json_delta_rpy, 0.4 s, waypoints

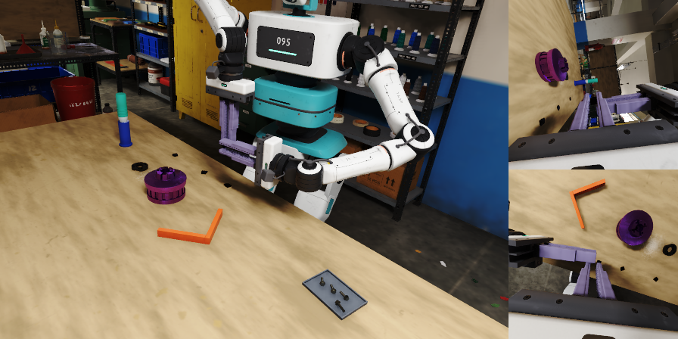R 429 20 943, 0 1 -100, 0 -100 -1, 14. L 454 29 928, 0 -100 -1, 0 -1 100, 16. Base. Camera 1177 613 1337, -74 -50 -46, -58 81 6

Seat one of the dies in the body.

{"right": {"position": {"x": -0.1, "y": 0.2, "z": 0.6}, "rotation": {"roll": -0.6, "pitch": 0.2, "yaw": 0.5}, "grip": 0.06}, "left": {"position": {"x": -0.6, "y": 0.1, "z": -0.3}, "grip": 0.07}, "base": {"forward": 0.1, "left": 0.0, "turn_left": 0.0}}
